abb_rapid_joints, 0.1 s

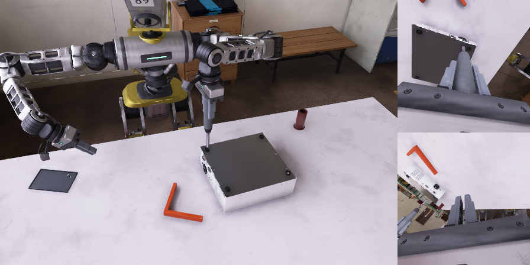R joints 40 93 -54 114 -48 60 39, 344 -283 890, 8 71 -70, -53 -56 -64, 6. L joints 109 34 -86 99 -72 102 -13, 418 119 1040, 0 0 -100, -99 -16 0, 30. Torso joints 343. Base. Camera 1271 -139 1710, -74 19 -65, 25 97 0
T_ROB_R: MoveAbsJ [39.9,92.6,-53.5,114.2,-47.7,60.0,38.6], vmax, fine, tool0;
T_ROB_R: g_MoveTo 6.2;
T_ROB_L: MoveAbsJ [109.0,33.6,-85.5,98.7,-71.8,102.4,-12.9], vmax, fine, tool0;
T_ROB_L: g_MoveTo 30.1;
Set_torso [343.2];
Set_base [0.0,0.0,0.0];

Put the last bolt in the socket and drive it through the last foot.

T_ROB_R: MoveAbsJ [37.9,97.7,-53.7,116.0,-49.4,55.7,56.4], vmax, fine, tool0;
T_ROB_R: g_MoveTo 8.1;
T_ROB_L: MoveAbsJ [109.1,33.5,-85.4,98.5,-71.7,102.5,-12.8], vmax, fine, tool0;
T_ROB_L: g_MoveTo 0.0;
